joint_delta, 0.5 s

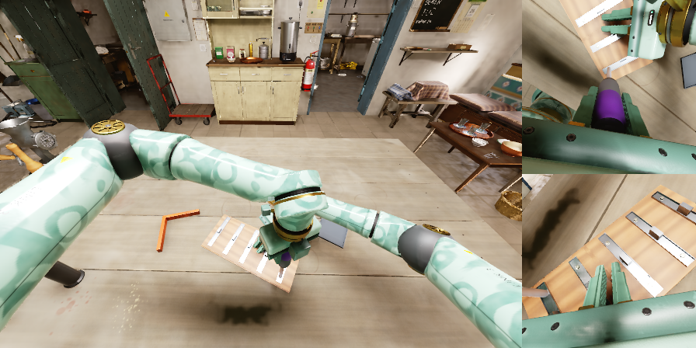R joints 62 20 -79 75 -100 82 -108, 415 14 784, -42 58 -70, 81 58 0, 10. L joints 99 4 -98 110 -122 98 -78, 335 -50 928, 0 -1 -100, 43 -90 0, 33. Torso joints 298. Base. Camera 163 2 1339, 73 2 -68, 2 -100 0

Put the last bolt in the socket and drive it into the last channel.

R497496498494496494500501 L496500497496498496498490 B500500500
